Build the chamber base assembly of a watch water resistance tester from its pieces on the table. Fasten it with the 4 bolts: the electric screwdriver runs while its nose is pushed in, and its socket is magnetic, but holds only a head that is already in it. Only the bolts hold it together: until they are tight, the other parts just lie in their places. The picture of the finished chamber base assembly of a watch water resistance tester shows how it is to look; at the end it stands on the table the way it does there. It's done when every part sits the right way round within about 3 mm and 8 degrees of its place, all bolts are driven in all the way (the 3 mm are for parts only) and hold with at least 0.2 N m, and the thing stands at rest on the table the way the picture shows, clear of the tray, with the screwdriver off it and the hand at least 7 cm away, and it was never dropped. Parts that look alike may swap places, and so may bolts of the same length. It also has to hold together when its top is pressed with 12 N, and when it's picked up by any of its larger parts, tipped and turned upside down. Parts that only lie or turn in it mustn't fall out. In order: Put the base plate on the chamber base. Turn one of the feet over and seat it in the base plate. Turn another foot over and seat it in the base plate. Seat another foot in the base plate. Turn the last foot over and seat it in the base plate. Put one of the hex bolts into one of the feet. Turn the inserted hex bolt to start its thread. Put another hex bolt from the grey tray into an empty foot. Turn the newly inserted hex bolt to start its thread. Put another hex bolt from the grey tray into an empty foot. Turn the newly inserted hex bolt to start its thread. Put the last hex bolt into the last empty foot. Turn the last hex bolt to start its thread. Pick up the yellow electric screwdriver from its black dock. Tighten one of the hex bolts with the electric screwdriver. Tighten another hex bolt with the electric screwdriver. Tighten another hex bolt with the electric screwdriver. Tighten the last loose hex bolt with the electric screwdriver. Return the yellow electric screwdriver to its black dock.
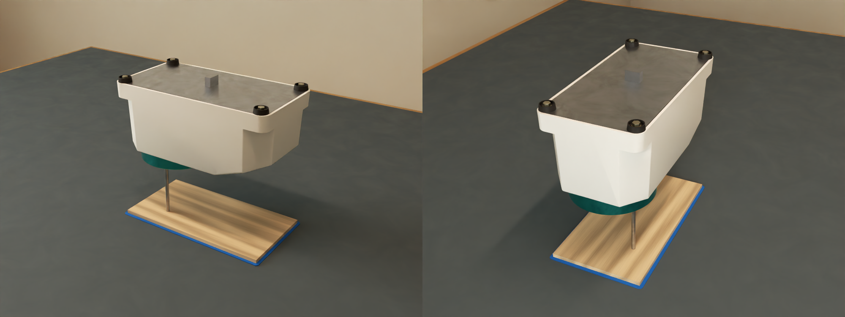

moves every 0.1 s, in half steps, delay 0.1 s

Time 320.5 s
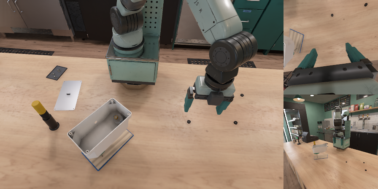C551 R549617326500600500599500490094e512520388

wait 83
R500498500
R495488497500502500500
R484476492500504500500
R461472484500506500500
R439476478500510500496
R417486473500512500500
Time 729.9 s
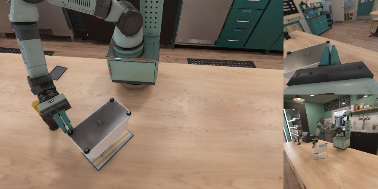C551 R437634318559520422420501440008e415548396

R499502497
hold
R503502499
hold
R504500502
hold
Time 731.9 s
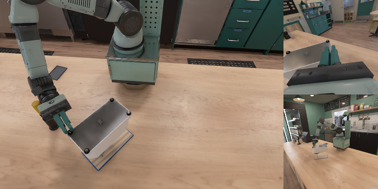C551 R437635318559520422420501440008e414549396

hold
R500504500
hold
R500502500
R500504500
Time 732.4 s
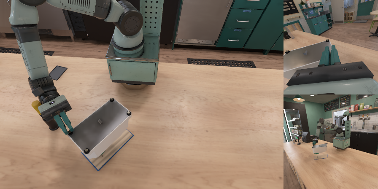C551 R437635318559520422420501440008e414550396

hold
hold
hold
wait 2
Re508496488
hold
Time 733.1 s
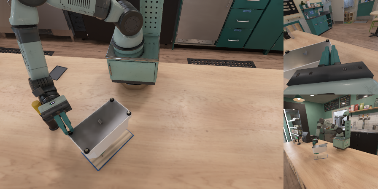C551 R437636317559519422420501440008e414550396

hold
R500502500502500501514
hold
hold
R500502500500500500500
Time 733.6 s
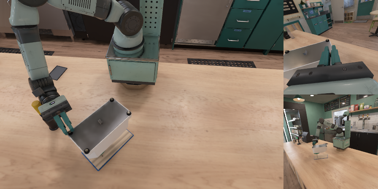C551 R437636317559520422420501440018e415550394

hold
R500498500506500505500
R502498501513500509500
R503498499521500515500
R501498498526500520500
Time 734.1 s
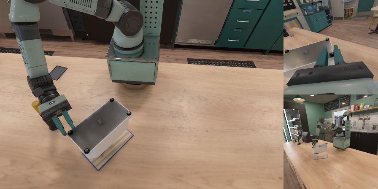C551 R437636317558525423420501440022e417547394

R500498500529500522500
R500500500531500523500
R500500500529500522500
R499498502528498524500
R498500504530498525500
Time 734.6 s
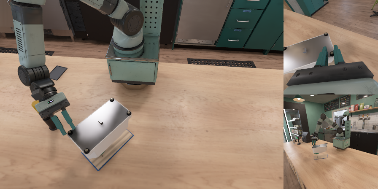C551 R437636317550558435420501440022e431533391

R499500502531500523500
R497502501529500522500
R497502501528500524500
R497502501528500524500
R497502501531500523500
